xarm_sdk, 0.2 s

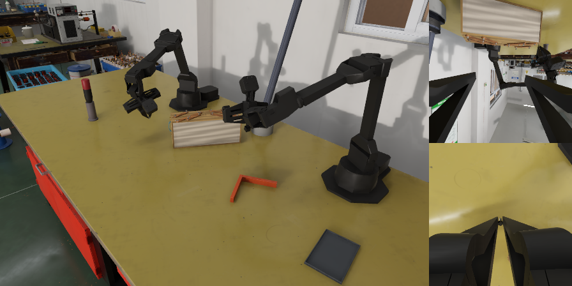R 420 -277 108, -33 -17 -93, -94 16 30, 6. L 315 114 238, -29 -91 -28, 95 -31 2, 66. Camera 1002 781 664, -58 -64 -50, -74 67 1
right.set_servo_cartesian([420.0, -277.0, 108.2, 161.9, -12.6, -95.8])
right.set_gripper_position(80)
left.set_servo_cartesian([315.0, 114.3, 237.9, 176.4, 73.7, 68.6])
left.set_gripper_position(850)

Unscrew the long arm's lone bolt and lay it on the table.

right.set_servo_cartesian([425.3, -293.4, 96.5, 163.0, -18.2, -109.9])
right.set_gripper_position(0)
left.set_servo_cartesian([315.0, 114.3, 237.9, 176.9, 73.7, 69.1])
